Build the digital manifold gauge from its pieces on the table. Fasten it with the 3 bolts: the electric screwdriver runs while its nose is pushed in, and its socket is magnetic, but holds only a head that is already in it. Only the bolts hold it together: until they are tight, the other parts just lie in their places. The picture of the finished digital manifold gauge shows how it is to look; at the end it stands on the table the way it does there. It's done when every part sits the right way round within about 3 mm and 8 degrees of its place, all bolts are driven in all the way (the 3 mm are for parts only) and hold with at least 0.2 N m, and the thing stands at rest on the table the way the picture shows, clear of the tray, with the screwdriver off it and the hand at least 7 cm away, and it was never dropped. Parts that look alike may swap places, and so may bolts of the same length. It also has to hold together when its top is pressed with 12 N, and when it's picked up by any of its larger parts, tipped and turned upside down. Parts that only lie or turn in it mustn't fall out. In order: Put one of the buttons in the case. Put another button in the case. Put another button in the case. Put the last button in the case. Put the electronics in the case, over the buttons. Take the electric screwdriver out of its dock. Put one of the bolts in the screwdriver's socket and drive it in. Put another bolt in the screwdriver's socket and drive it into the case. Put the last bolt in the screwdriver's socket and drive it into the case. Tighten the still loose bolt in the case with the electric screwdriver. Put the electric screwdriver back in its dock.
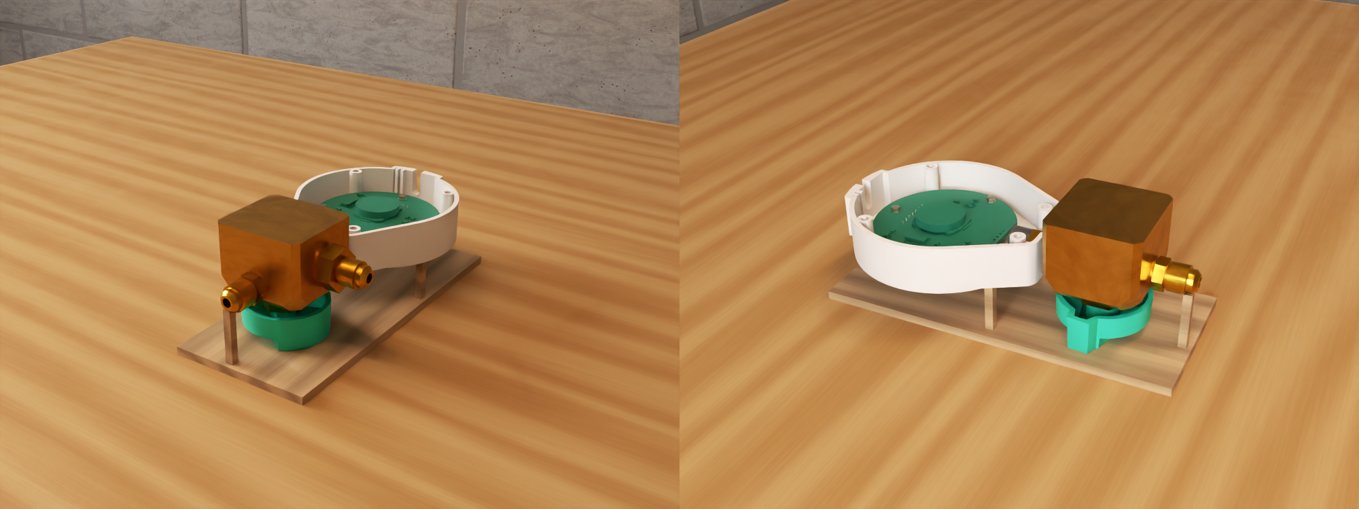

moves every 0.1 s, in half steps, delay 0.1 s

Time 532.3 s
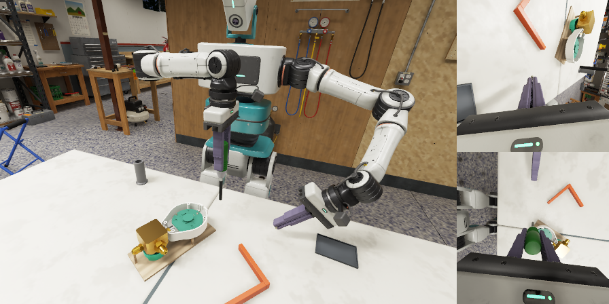C527 R499577381501600501465501406033e441516428 L541621371434571524431430519002e625535407

L448490514452552552500
L446490511450546553500
L446488511448544554500
L447486508444540554500
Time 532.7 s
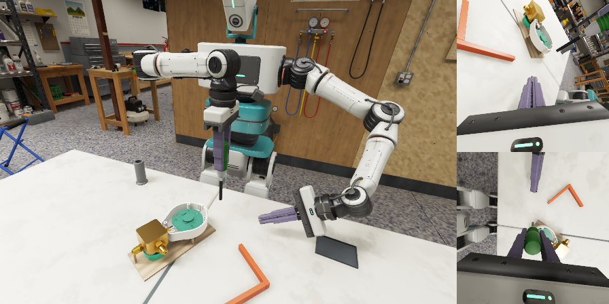C527 R499576381501600501465501406033e441516428 L529619374419551530478427565002e621544406

L449486507442534555500
L450488509440530556500
L447488513439524554500
L445490514447518548500e464542503
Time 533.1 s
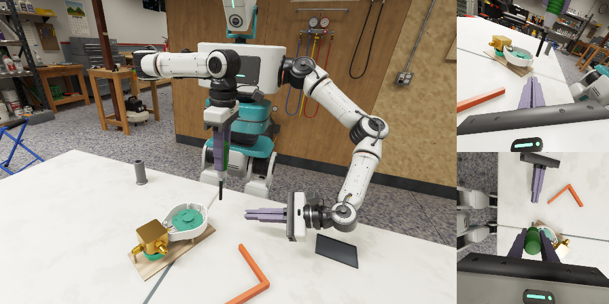C527 R499577381501600501465501406033e441516428 L518616376410529534522463590002e614556407

L446492511458512539500
L450494513471508526500
L455498518483504515500
L463500515491500505500
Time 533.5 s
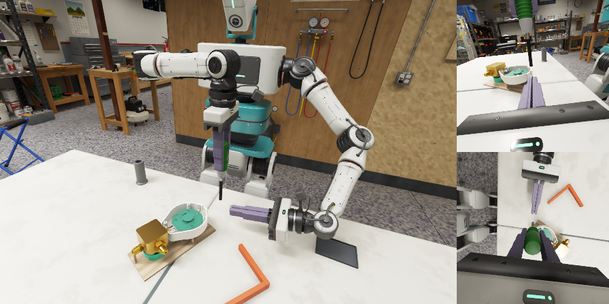C527 R499577381501600501465501406033e441516428 L507614378408515535535495594002e606564407

L474500511
L487500505500500500500
hold
hold
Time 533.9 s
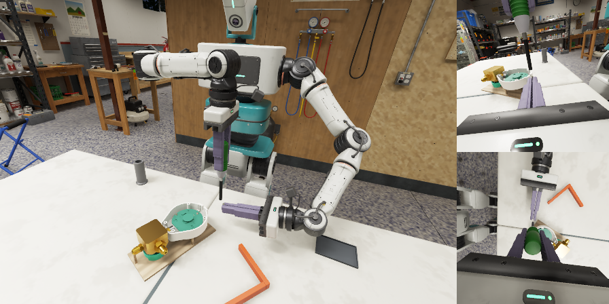C527 R499577381501600501465501406033e441516428 L501614381407514535535500594002e605566407

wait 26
R503500501
R506504499
R508506498
R508506498
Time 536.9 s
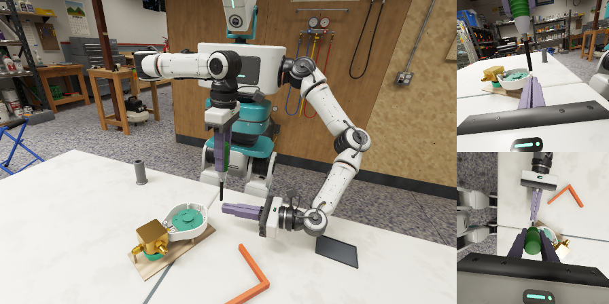C527 R500577381501600501465501406033e442516428 L501614381407514535535500594002e604566407

R506510499
R504512500
R503512498
R502512499
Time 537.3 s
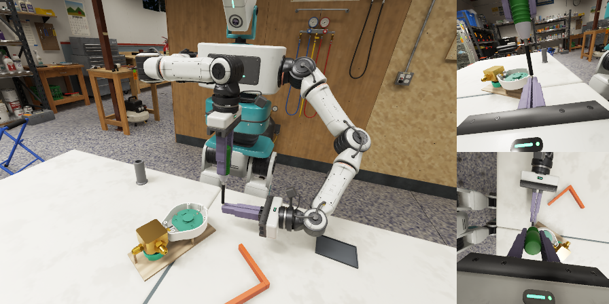C527 R501580380501600501465501406033e443517427 L501614381407514535535500594002e604566407

R501512502 L500498500
R501512502
R500512500
R500514500
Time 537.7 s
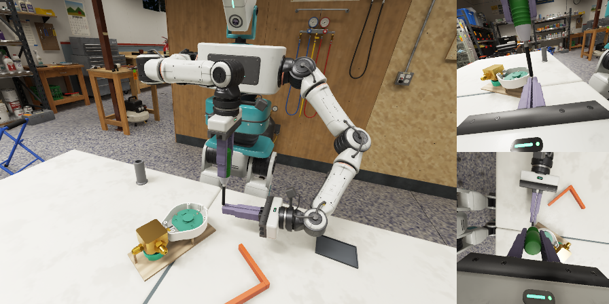C527 R501582380501600501465501406033e443518427 L502615381407515535535499594002e605566407

hold
R500512500
hold
R498508501
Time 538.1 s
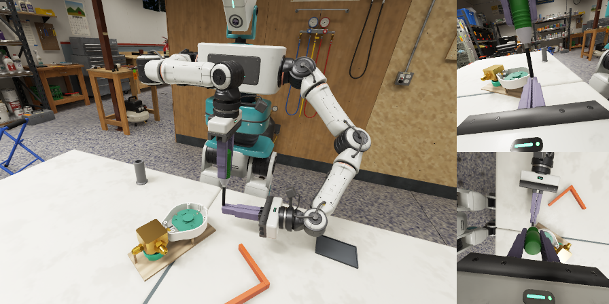C527 R502583380501600501466501406033e443519427 L501615380407515535535500594001e605566407

hold
hold
hold
R500506500
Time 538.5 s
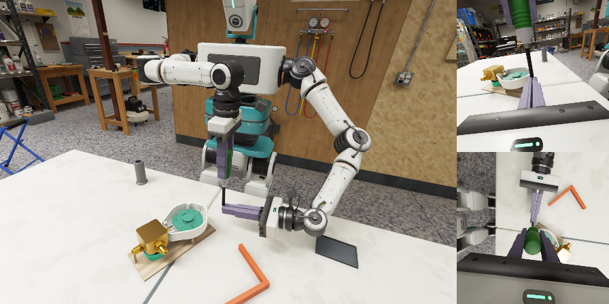C527 R501582380501600501466501406033e443519427 L501615380408515535535500594002e604566407

R500502500
R500498500
R500498500
R500500500
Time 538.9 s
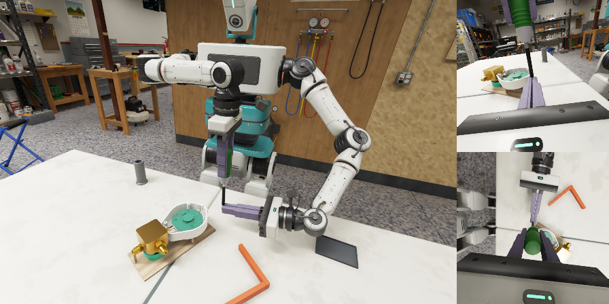C527 R501582380501600501465501406033e444518427 L501615380407515535535500594002e604566407

hold
R500502500
hold
hold
L501500502500500500515
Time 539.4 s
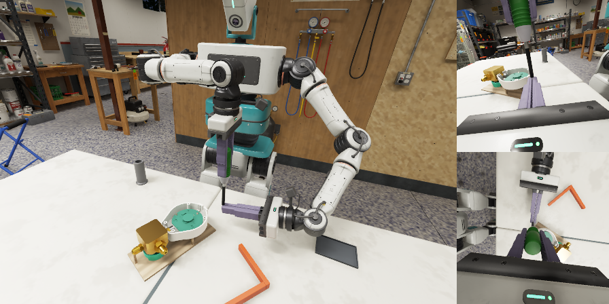C527 R501581380501600501465501406033e444518427 L501615380407515535535500594001e605566407

L501498502500500500513
hold
hold
hold
hold
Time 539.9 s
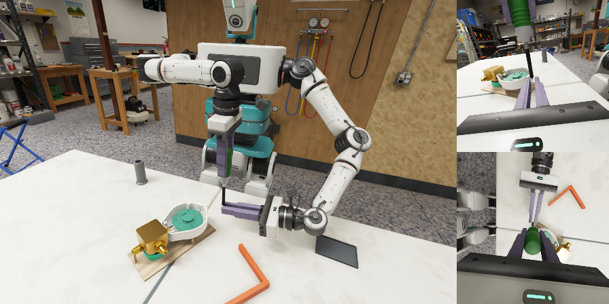C527 R501581380501600501465501406033e444518427 L501614381407515535535500594015e605566407

hold
hold
L500502500
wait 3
R500492500
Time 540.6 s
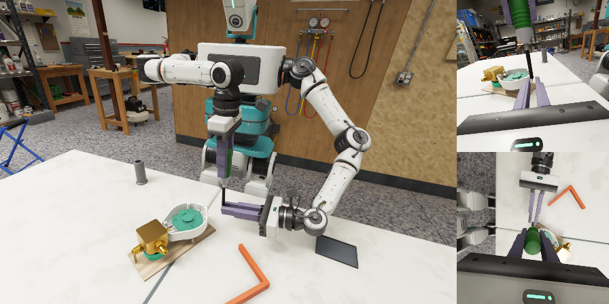C527 R501582380501600501465501406033e443518427 L501614381407515535535500594014e605566407

R499486498
R500482500
R501478502
R501478502
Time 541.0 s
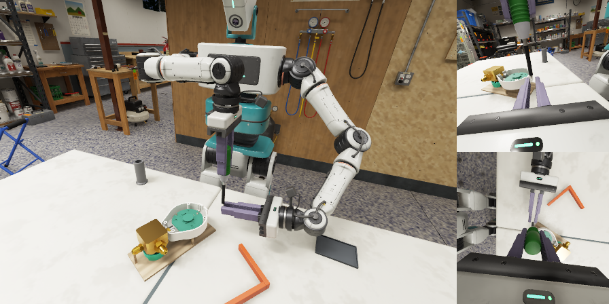C527 R501579380501600501465501406033e443517427 L501614381407515535535500594014e605566407

R503484501
R502490499
hold
hold
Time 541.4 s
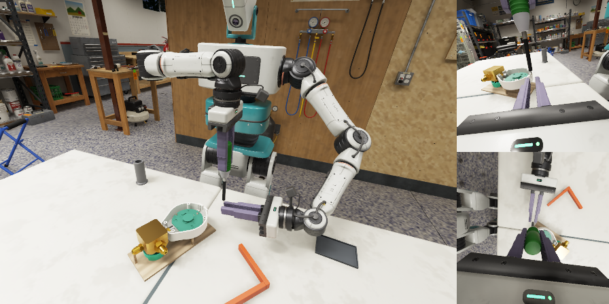C527 R502576380501600501465501406033e444515427 L501614381407515535535500594014e605566407

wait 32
R490500494 L510500497
R477500485 L523500491
R457500470 L543498482
R440502457 L558494477
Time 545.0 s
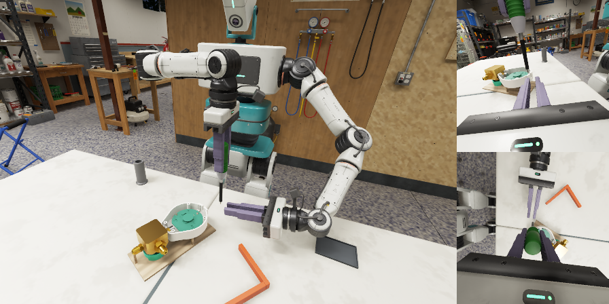C527 R498576378501600501466501406033e443516428 L505614379407515535535500594014e605566408

R433506449 L565488476
R432508447 L565486476
R441516456 L551486479
R457526470 L534488487
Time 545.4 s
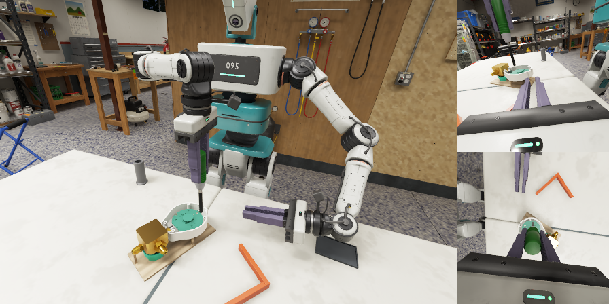C527 R485578368501600501465501406033e441516428 L517612374407515534535500594014e610563408

R476530484 L516494495
R490530492 L505498497
R498524497
R503516501
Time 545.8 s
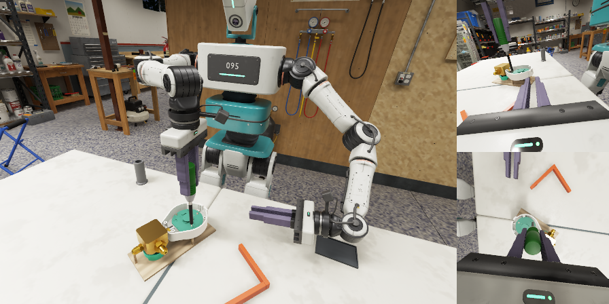C527 R479585363501600500465501406033e441519428 L522611372407515535535500594014e611561408

hold
hold
R500498500
hold
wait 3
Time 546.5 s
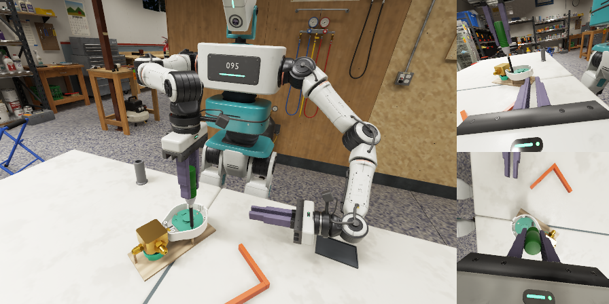C527 R479587363501600500465501406033e441521428 L522611372407515535535500594014e611561408

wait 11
R497500499
R497504499
R498506501
R500506500
hold
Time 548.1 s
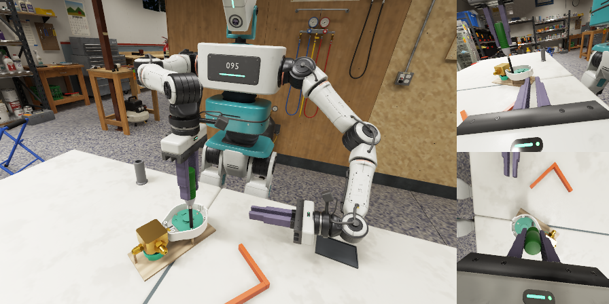C527 R479588363501600500465501406033e441521428 L522611372407515535535500594014e611561408

R501500502
hold
hold
hold
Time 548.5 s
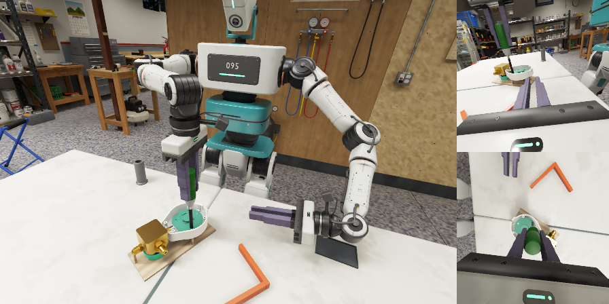C527 R479588363501600500465501406033e441521428 L522611372407515535535500594014e611561408

hold
R500504500
R500508500
R500512500
R500514500
hold
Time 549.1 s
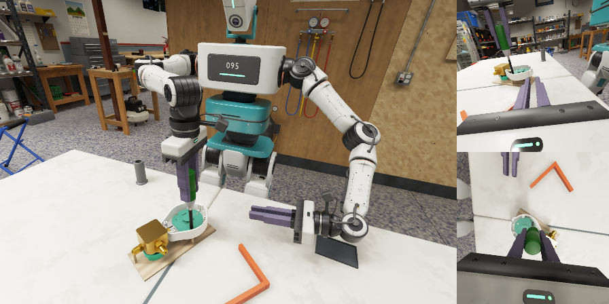C527 R479589363501600500465501406033e441522428 L522611372407515535535500594014e611561408

R499510503
L500500500
hold
hold
